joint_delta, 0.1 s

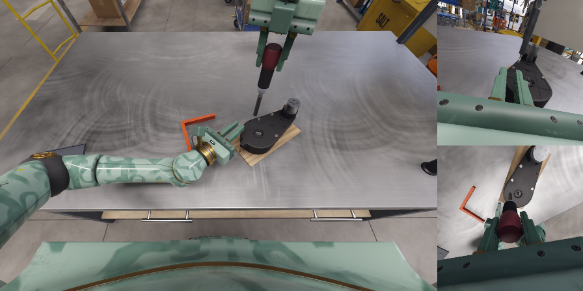R joints 114 28 -87 93 -120 123 44, 507 -112 1053, -2 0 -100, -34 -94 0, 34. L joints 56 28 -95 108 -43 -48 -61, 477 -59 854, 70 -71 -4, -71 -70 5, 13. Torso joints 265. Base. Head 0 60. Camera 164 0 1282, 50 0 -87, 0 -100 0

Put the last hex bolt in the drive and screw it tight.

R509546493522504504474490 L513566504582584508475500 B500500500 E499499
